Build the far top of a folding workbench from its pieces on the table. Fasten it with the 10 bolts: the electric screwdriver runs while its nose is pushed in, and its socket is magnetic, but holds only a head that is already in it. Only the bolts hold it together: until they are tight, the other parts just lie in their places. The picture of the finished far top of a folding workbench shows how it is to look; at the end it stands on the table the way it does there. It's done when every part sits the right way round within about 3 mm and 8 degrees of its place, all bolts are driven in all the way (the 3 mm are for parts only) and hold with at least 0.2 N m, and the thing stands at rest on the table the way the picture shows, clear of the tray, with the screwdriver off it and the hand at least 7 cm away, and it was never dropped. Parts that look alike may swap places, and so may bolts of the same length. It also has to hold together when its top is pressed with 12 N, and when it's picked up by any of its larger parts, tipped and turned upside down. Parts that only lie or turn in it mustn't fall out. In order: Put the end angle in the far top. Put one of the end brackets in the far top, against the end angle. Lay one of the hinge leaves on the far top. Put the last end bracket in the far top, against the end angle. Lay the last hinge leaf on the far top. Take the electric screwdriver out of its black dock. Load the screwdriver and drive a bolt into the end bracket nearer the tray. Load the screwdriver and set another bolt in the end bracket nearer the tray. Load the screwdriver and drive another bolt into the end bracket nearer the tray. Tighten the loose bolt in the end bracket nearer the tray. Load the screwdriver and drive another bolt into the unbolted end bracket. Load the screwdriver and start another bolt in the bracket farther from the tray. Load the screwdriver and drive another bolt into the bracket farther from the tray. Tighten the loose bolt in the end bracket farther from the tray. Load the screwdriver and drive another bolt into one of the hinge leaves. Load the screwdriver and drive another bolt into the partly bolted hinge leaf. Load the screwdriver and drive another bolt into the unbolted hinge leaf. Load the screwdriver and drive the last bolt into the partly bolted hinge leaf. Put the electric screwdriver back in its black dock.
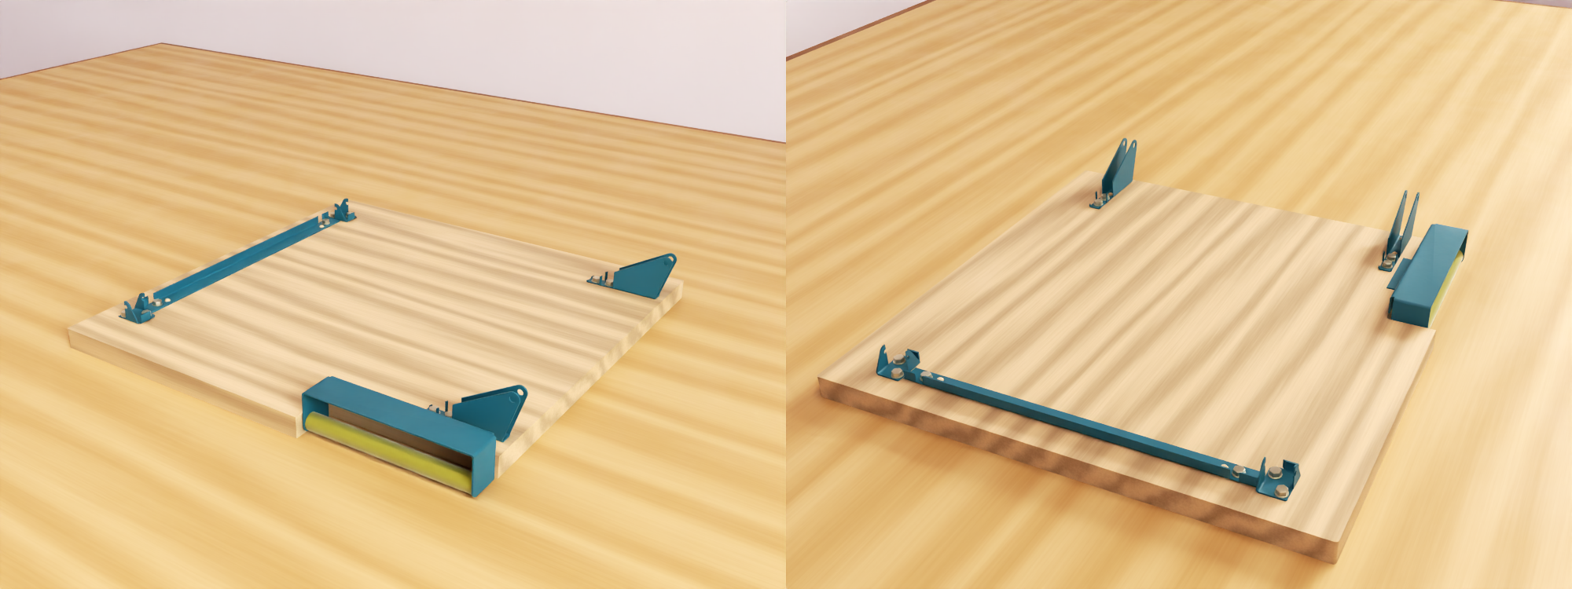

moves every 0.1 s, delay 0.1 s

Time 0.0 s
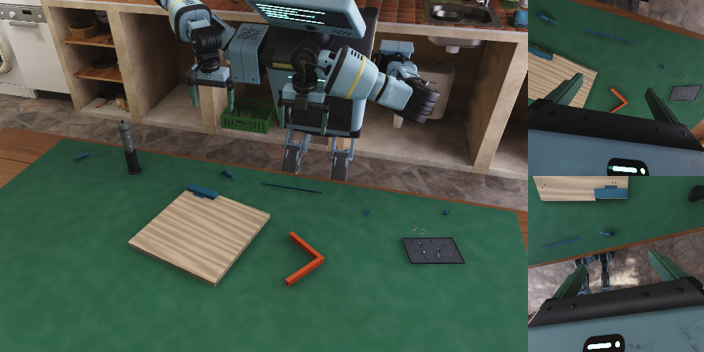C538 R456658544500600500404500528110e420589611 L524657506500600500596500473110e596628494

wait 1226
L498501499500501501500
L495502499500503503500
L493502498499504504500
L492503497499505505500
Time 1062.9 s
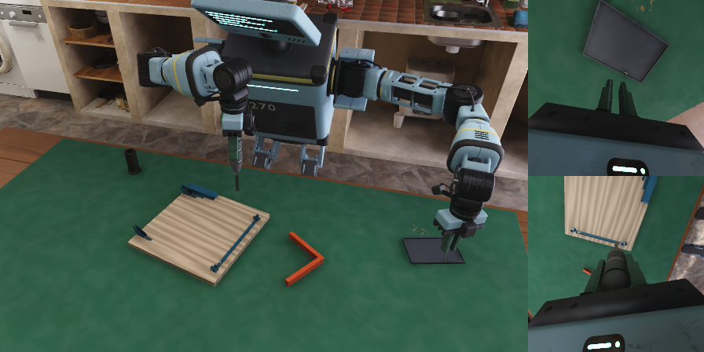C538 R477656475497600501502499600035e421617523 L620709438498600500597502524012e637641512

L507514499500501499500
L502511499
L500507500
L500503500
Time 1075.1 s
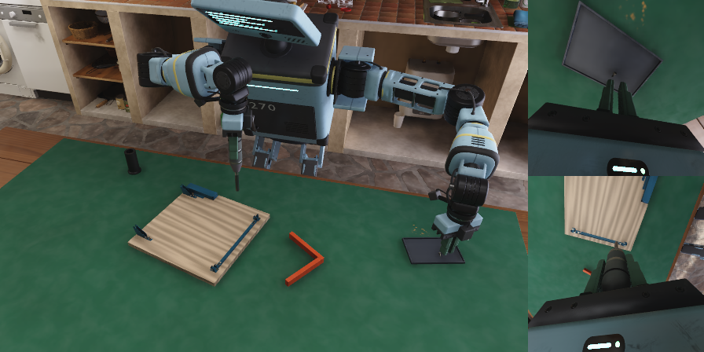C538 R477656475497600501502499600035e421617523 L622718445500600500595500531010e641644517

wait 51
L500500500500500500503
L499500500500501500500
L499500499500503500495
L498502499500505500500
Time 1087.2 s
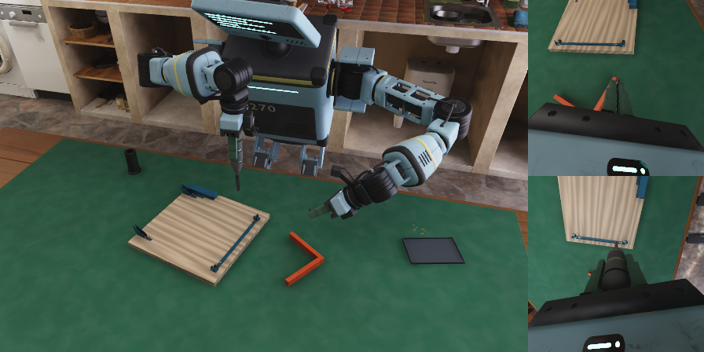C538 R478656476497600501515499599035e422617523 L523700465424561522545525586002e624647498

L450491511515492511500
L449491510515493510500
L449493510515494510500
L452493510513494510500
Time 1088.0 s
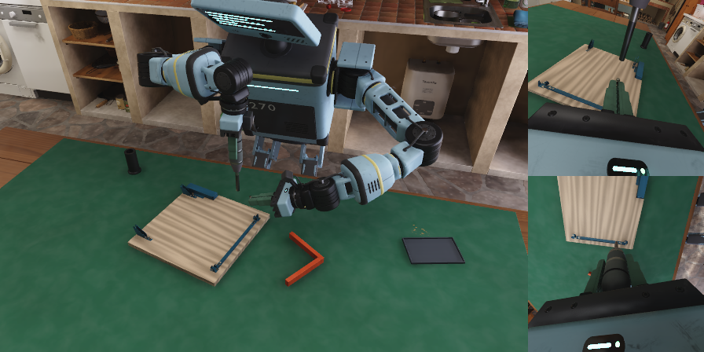C538 R478656476497600501515499599035e421617523 L484696474409531526528500596002e603659487

L488504505500500500500
L494503502
hold
hold
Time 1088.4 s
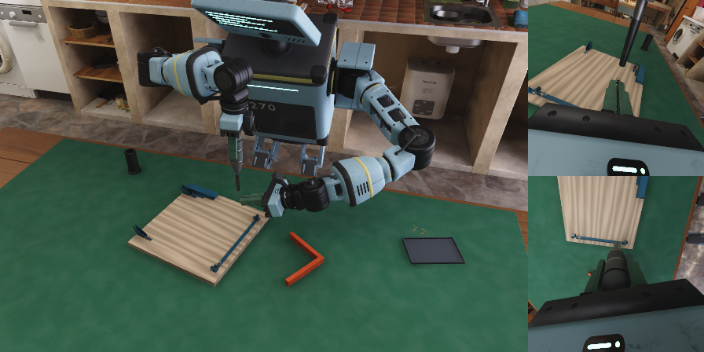C538 R478656476497600501515499599035e421617523 L480697475409531526528500596002e600660486

hold
hold
hold
hold
hold
hold
L500500501
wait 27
R501500500
R501501500500501500500
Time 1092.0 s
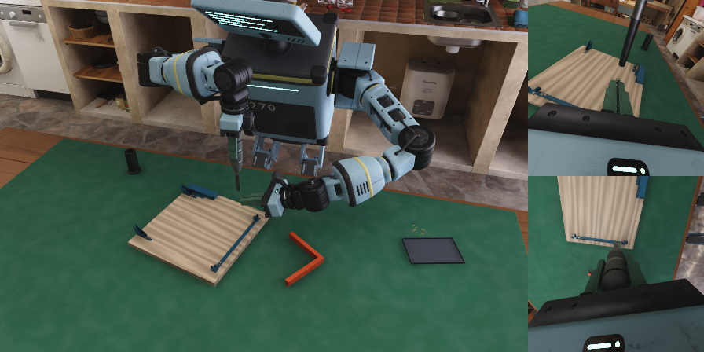C538 R478656476497600501515499599035e422617523 L480697475409531526528500596002e600660486

R502503499
R503505499500502500500
R504506499
R504507500500502500500
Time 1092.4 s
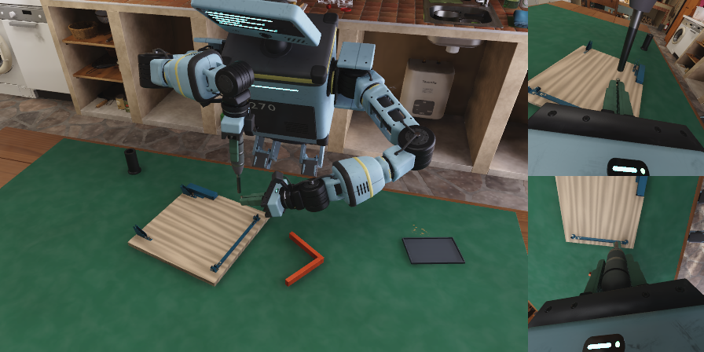C538 R479658475497600501518499598035e422617523 L480697475409531526528500596002e600660486

R503507500
R502506500 L500499500
R501504500
R500502500
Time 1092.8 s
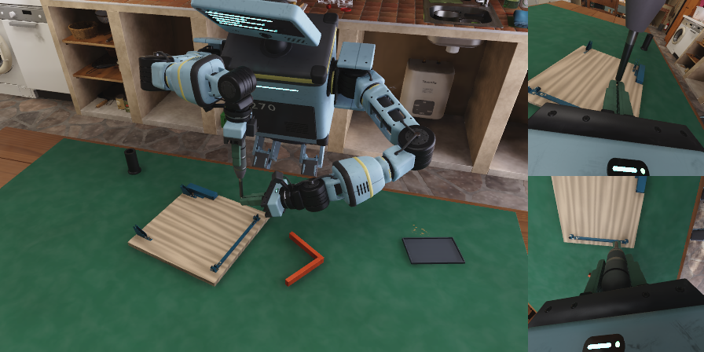C538 R480661475497600501519499598035e422619522 L480697475409531526528500596002e600660486

hold
hold
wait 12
R500500500500498500500
R500500500500494500500
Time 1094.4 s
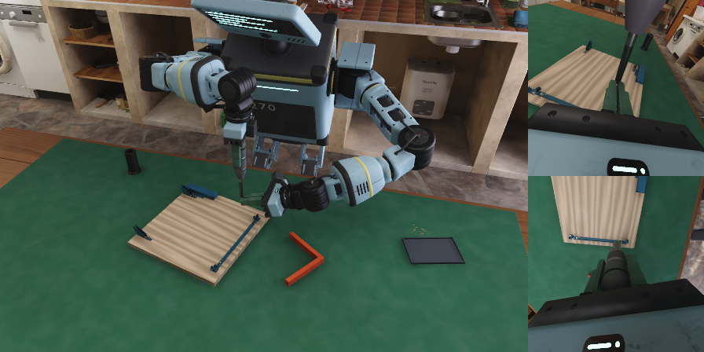C538 R480662475497600501519499598035e422619522 L480697475409531526528500596002e600660486

R500500500500496500500
R500500500500503500500
R500500500500508500500
R500500500499509500500
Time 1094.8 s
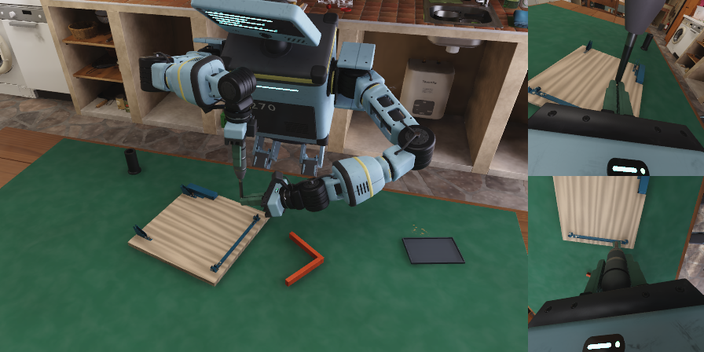C538 R480662475497600501517499599035e422620522 L480697475409531526528500596002e600660486

hold
R499499500500497500500
R499499500500494500500
R500500500
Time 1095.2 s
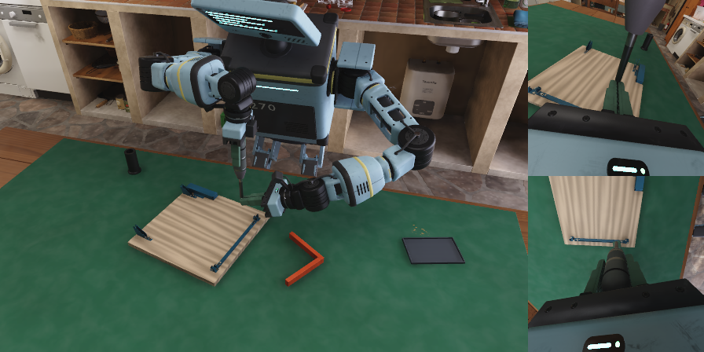C538 R480662475497600501522499598035e422619522 L480697475409531526528500596001e600660486

hold
hold
Re499508498
hold
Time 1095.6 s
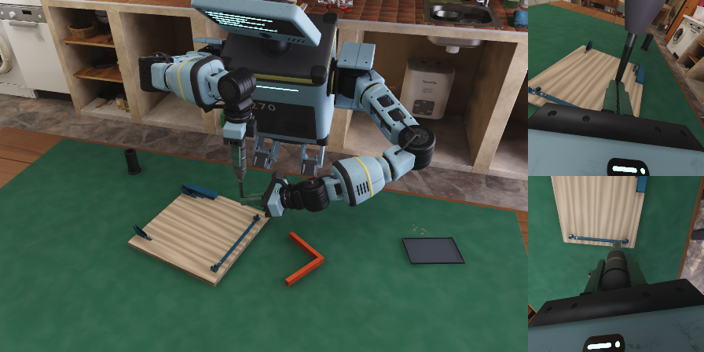C538 R480662475497600501519499598035e422620522 L480697475409531526528500596002e600660486

hold
hold
hold
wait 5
L500500500500500500514
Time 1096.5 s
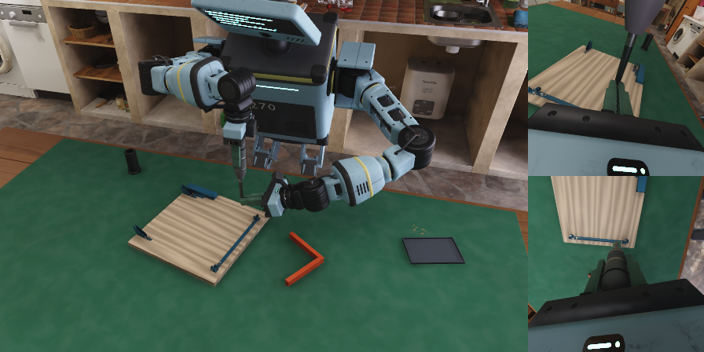C538 R480662475497600501519499598035e422622521 L480697475409531526528500596002e600659486

L500500500500500500507
hold
hold
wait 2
R500497500
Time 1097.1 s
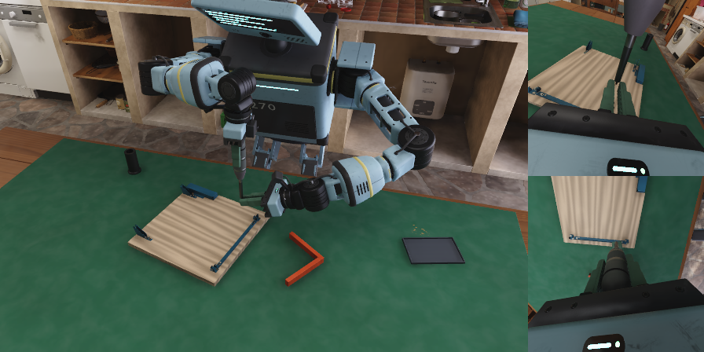C538 R480662475497600501519500598035e422622521 L480697475409531526528500596008e600659486

R500493500
R500490501
R500490501e501492502
R500492501
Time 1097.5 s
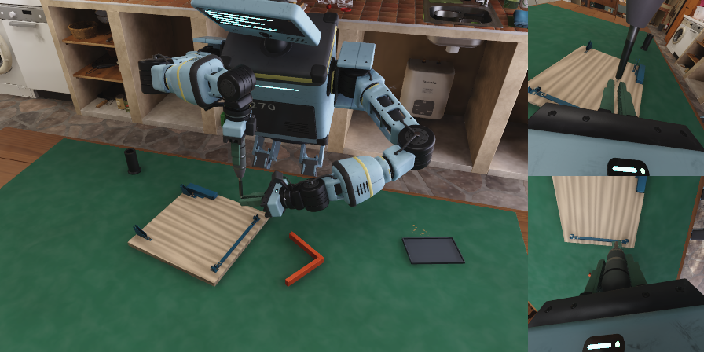C538 R480660475497600501519500598035e422621522 L480697475409531526528500596008e600659486

hold
R500499500
hold
hold
hold
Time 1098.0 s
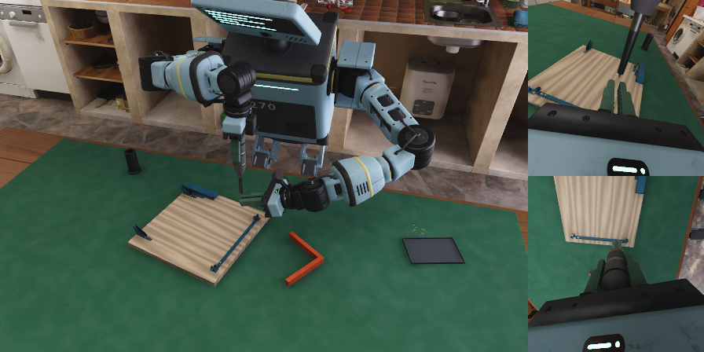C538 R480658475497600501519500598035e423619522 L480697475409531526528500596008e600659486

hold
hold
hold
hold
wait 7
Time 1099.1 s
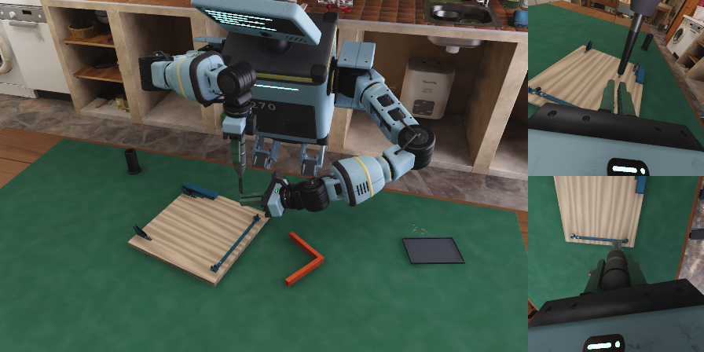C538 R480658475497600501519500598035e423619522 L480697475409531526528500596008e600659486

hold
hold
hold
hold
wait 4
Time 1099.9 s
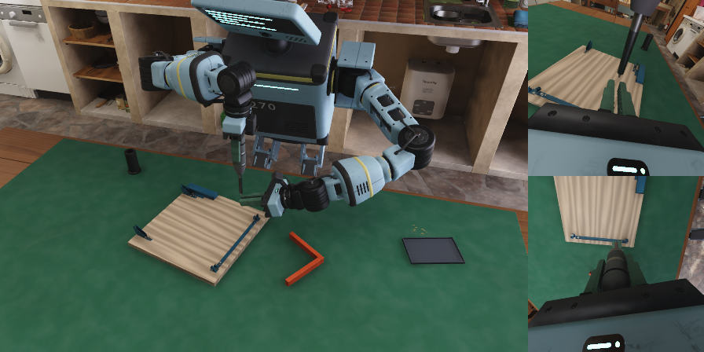C538 R480658475497600501519500598035e423619522 L480697475409531526528500596008e600659486

hold
hold
hold
hold
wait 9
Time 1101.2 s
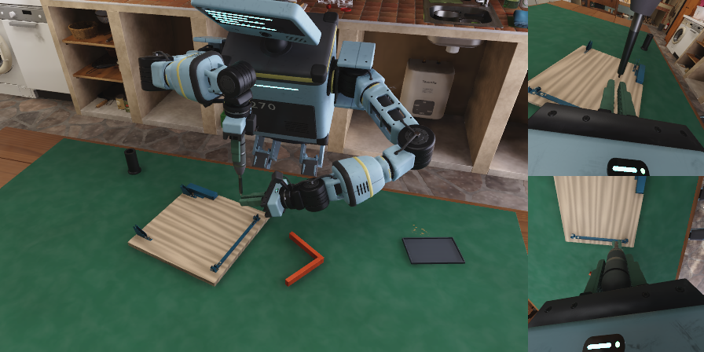C538 R480658475497600501519500598035e423619522 L480697475409531526528500596008e600659486

hold
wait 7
R500499501 L499501500500500500493
R497501503 L496502500499500498500
R492504506 L491504500498500496500
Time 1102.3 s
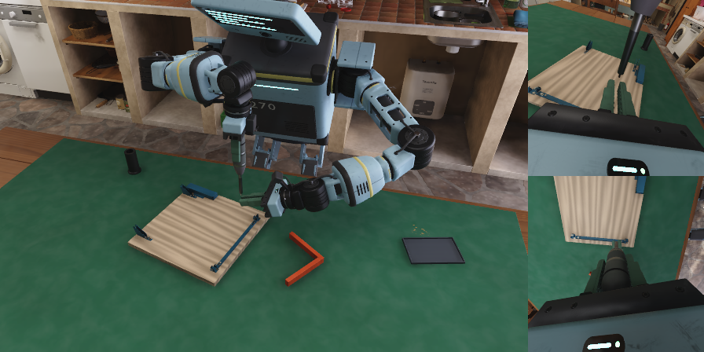C538 R480658475497600501519500598035e423619522 L480697475409531526528500596002e600659486

R482508512500499500500 L483508500498500493500
R474512519500498500500e468505514 L475513500497500489500
R468515526500498500500 L467516499496500485500
R464515531500498500500 L463519498495500483500e441463489
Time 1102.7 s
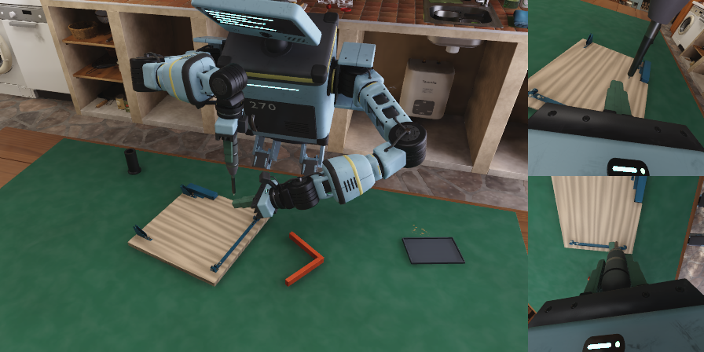C538 R473662480497600501518500598035e413621525 L473701475413542525528500596000e591654482

R462516531500498499500 L461520496494500483500
R462518530501498499500 L463521497494499483500
R462519530501497500500 L468519497495499485500
R464516528 L474515497496500488500
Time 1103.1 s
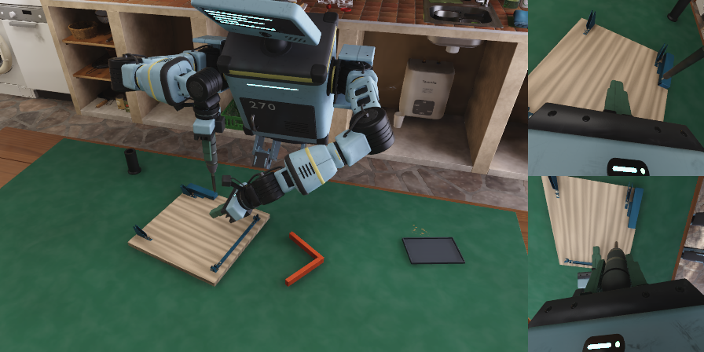C538 R456670494497600501515500599035e394626537 L456710474427564521528500596000e563640480

R470514524501498500500 L483515499498500492500
R476512519501498500500 L490513500499500496500
R483512514 L496511500499500498500
R488511510500499501500 L499509500
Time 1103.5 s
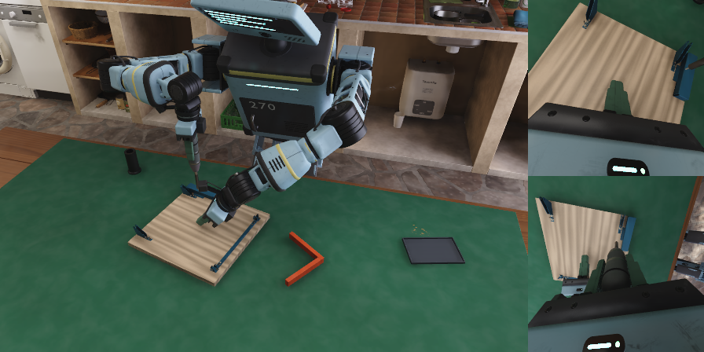C538 R442677505498600501511499599035e382632550 L447716473435574519528500596000e548639483

R494508505 L501506500
R498506502 L502503500
L501502500
R500500500 L500502501
